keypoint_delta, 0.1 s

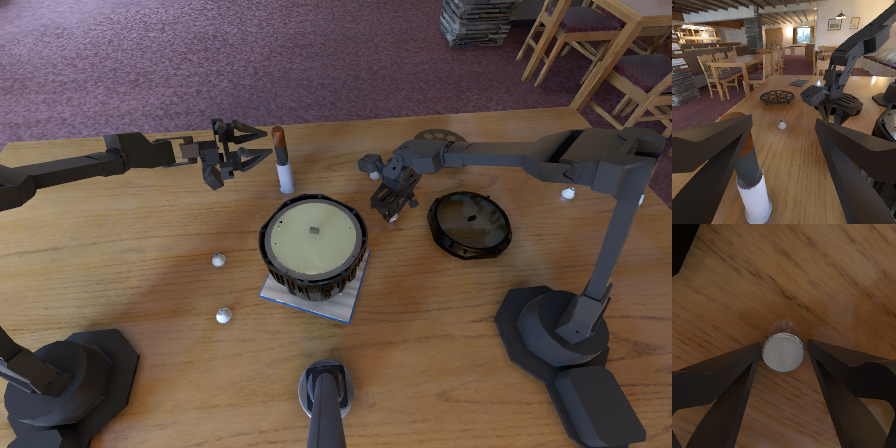R 145 635 495, 0 100 0, -70 0 -71, 38. L -159 449 547, 93 16 33, 32 9 -94, 52. Head -6 54. Camera 659, 0 81 59, 100 0 0

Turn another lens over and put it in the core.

R500500500497500496503500504 L517486478496516474517507469
